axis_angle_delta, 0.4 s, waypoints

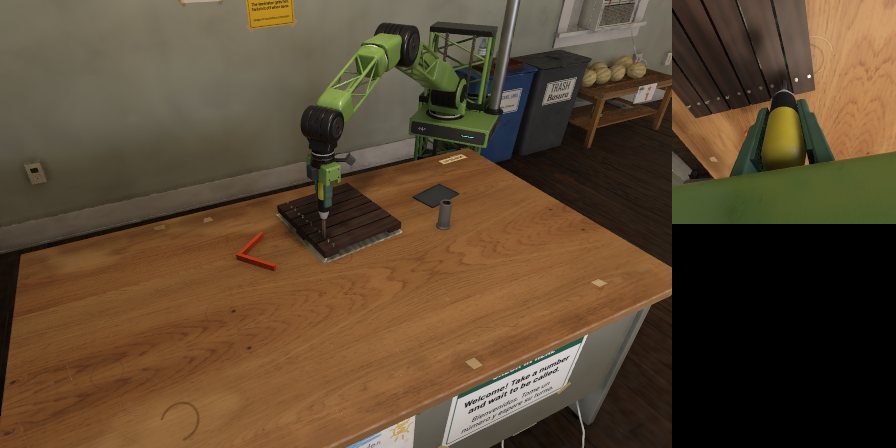R 1119 -75 165, 0 -1 -100, 51 86 -1, 33. Base. Camera 2145 478 876, -74 -37 -56, -44 90 -1

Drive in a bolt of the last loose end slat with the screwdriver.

position: -0.1 0.1 -0.7; rotation: 0.75 0.66 0.09 0.2; gripper: 0.0
